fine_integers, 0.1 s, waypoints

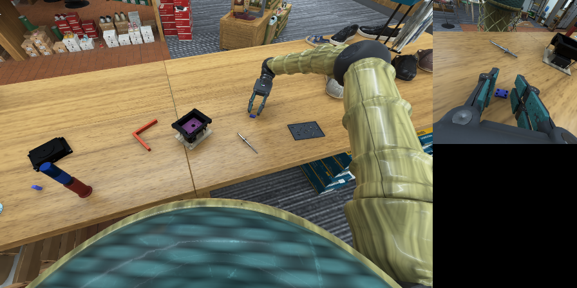R 793 -149 45, -79 31 -53, 36 93 0, 35. Base. Camera 124 3 662, 59 3 -81, 6 -100 0
79346,-14905,4489,-3963,-20975,-2201,3506,0,0,0

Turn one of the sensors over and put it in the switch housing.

79493,-14839,3207,-3887,-20511,-2257,3507,-3,0,1
